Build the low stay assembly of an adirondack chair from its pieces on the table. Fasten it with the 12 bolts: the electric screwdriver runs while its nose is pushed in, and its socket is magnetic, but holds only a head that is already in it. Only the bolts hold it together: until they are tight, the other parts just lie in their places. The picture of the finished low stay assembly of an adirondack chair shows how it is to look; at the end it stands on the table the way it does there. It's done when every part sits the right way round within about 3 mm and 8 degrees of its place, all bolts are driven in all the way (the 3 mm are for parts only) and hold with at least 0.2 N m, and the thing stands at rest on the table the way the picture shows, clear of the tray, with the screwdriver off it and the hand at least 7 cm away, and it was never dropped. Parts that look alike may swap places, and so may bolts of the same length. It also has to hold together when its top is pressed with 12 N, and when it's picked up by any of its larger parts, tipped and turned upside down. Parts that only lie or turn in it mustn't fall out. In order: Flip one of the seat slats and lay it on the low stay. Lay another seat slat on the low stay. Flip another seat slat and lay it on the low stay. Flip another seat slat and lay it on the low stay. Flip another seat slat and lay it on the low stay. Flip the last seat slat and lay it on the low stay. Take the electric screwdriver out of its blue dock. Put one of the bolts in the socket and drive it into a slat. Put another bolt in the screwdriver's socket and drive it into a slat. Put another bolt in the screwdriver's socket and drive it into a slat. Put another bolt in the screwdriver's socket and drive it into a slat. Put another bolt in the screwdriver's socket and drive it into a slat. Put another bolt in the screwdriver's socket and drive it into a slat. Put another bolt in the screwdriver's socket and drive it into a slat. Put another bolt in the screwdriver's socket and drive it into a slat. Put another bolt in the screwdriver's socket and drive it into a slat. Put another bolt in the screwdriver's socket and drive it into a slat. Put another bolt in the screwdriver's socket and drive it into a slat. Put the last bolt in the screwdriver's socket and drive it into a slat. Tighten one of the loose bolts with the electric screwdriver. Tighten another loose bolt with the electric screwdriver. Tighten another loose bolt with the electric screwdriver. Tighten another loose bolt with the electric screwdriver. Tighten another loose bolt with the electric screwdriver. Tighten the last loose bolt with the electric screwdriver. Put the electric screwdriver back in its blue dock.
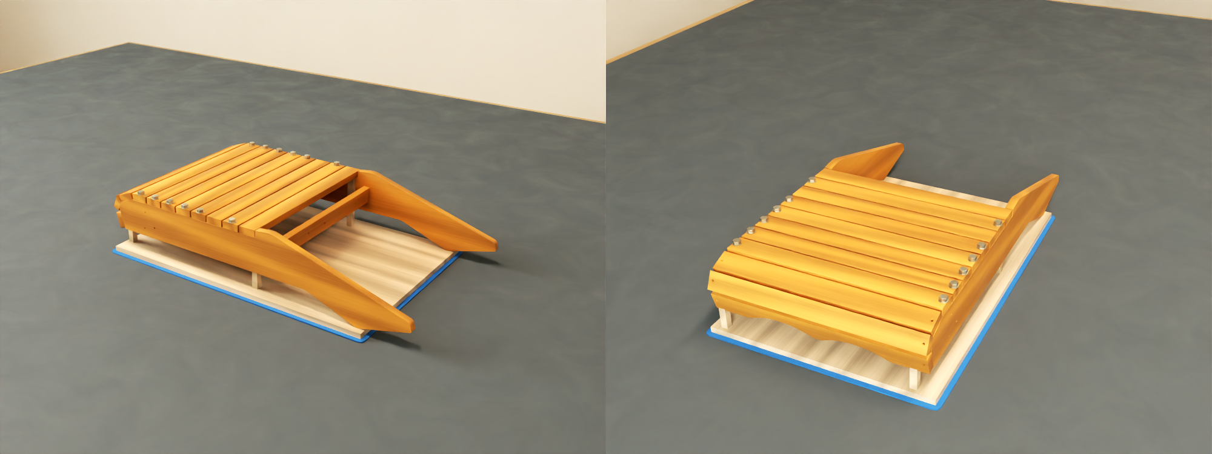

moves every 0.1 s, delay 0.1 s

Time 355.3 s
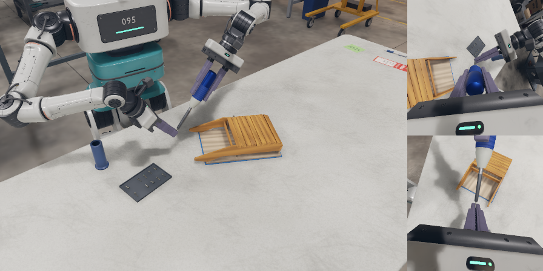C539 R474675465552580530551499414002e363634444 L494647478447577465419441493037e551605573

L500500498500501500500
L499499498
L498498498
L498498500
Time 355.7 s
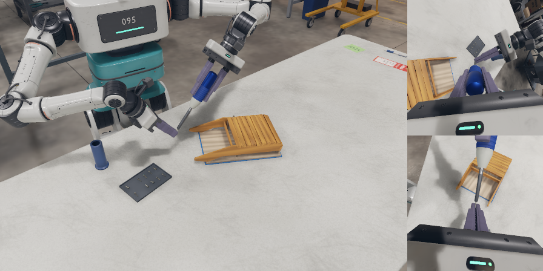C539 R474675465552580530551499414002e363634444 L494647478447577465419442494037e551606572

L499499501500499501500
L499500501502495502500
L499501500506490504500
L499501499513482508500
